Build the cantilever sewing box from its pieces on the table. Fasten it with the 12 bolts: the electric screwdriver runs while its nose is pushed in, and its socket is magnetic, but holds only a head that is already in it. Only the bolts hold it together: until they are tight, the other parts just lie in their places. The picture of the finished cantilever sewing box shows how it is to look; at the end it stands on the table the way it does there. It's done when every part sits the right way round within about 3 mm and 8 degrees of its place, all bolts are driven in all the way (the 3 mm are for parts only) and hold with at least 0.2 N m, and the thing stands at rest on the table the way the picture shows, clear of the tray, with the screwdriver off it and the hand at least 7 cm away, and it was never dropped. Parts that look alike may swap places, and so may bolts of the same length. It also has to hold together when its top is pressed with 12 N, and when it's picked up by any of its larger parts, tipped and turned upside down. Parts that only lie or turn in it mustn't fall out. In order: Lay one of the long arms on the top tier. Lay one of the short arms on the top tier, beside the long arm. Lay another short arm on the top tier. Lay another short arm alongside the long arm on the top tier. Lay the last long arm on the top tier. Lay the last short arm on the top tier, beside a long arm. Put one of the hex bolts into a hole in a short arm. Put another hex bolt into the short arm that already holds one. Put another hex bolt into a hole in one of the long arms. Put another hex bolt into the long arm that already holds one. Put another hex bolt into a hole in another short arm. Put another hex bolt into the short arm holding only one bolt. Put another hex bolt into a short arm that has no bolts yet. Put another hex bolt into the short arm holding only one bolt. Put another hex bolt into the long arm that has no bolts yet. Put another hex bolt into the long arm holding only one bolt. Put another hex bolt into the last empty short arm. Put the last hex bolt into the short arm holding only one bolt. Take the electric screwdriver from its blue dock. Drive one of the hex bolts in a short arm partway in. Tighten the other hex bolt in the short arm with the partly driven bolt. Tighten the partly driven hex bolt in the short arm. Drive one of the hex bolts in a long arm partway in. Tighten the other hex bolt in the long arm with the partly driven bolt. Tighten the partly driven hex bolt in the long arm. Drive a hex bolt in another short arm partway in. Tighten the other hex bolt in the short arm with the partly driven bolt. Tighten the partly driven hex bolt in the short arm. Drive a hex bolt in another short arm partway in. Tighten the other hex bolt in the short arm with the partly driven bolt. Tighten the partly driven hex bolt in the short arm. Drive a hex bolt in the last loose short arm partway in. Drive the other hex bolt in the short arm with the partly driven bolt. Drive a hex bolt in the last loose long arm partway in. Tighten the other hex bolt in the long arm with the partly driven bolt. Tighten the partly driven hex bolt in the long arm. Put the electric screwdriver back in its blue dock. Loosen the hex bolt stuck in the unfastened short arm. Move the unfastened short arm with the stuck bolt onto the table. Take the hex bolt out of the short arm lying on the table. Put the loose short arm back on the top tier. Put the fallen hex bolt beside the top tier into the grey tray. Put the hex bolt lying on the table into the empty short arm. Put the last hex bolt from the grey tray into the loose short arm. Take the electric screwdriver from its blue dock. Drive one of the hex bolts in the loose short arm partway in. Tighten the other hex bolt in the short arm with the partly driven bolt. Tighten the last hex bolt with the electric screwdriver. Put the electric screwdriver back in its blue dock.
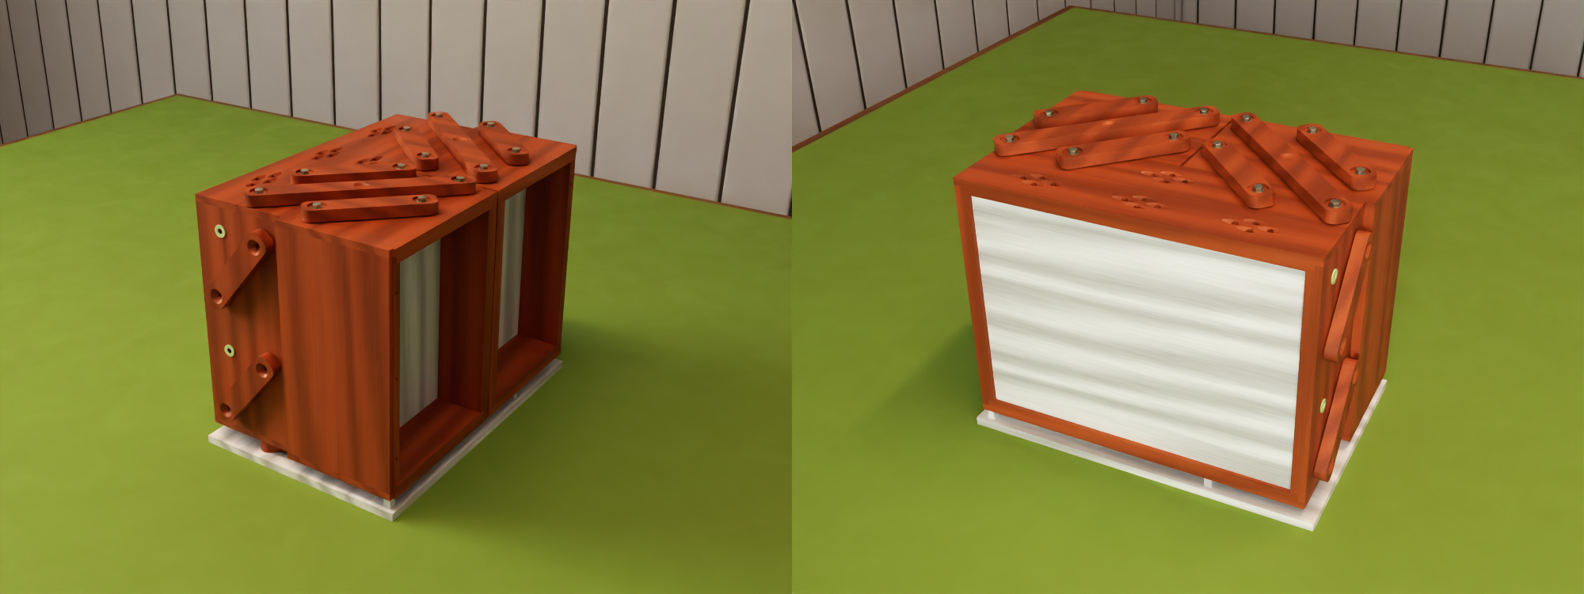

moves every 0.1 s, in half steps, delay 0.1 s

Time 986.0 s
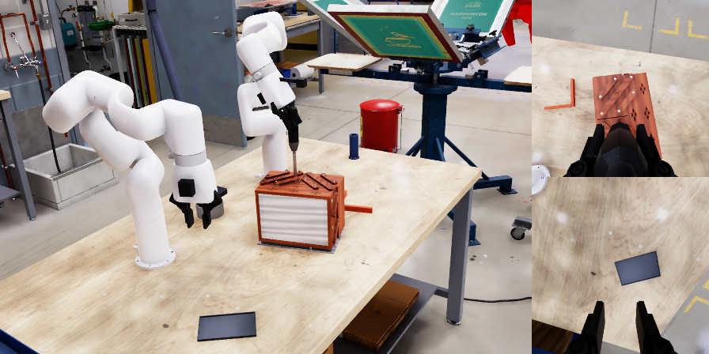C523 R447658557501600500598500478034e363594624 L510630659545587478455501411035e484588780

hold
hold
hold
hold
hold
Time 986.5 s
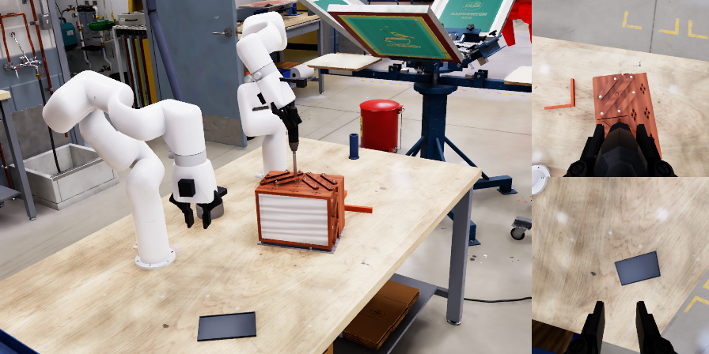C523 R447658557501600500598500478034e363594624 L510630659545587478455501411035e484588780

hold
hold
hold
hold
